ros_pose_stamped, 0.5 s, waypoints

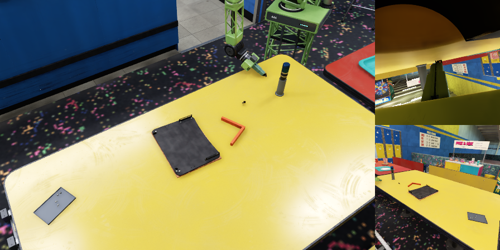R 659 93 772, 5 89 -45, -100 4 -3, 0. Base. Camera 2134 559 1971, -56 -39 -73, -55 84 -3
pose: {position: {x: 0.6593, y: 0.0931, z: 0.7720}, orientation: {x: -0.595, y: 0.611, z: 0.352, w: 0.386}}
gripper: {position: 0.0003}
base: {forward: 0.0000, left: 0.0000, turn_left: 0.000}

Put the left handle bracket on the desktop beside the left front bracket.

pose: {position: {x: 0.6595, y: 0.0921, z: 0.7820}, orientation: {x: -0.595, y: 0.611, z: 0.352, w: 0.386}}
gripper: {position: 0.0000}
